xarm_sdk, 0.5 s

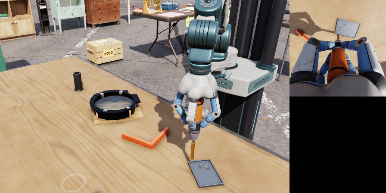R 573 251 935, -1 0 -100, 90 43 -1, 28, tips 0 -23 156, 25 0 156, 0 23 157, -22 0 157. Base. Camera 1129 654 1354, -59 -67 -45, -75 66 0
arm.set_servo_cartesian([573.1, 251.5, 935.4, -179.4, -0.1, 115.3])
arm.set_gripper_position(146)
arm.move_thumb(0.0, -23.4, 156.3)
arm.move_index(25.2, 0.0, 156.2)
arm.move_middle(0.0, 23.2, 157.0)
arm.move_ring(-22.5, 0.0, 156.6)
base.move(0.0, 0.0, 0.0)

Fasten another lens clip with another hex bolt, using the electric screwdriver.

arm.set_servo_cartesian([570.0, 268.3, 927.0, -179.9, -0.4, 113.2])
arm.set_gripper_position(68)
arm.move_thumb(-1.0, 2.5, 142.3)
arm.move_index(-13.9, -2.0, 129.2)
arm.move_middle(-6.0, -18.8, 127.0)
arm.move_ring(20.5, -2.0, 123.6)
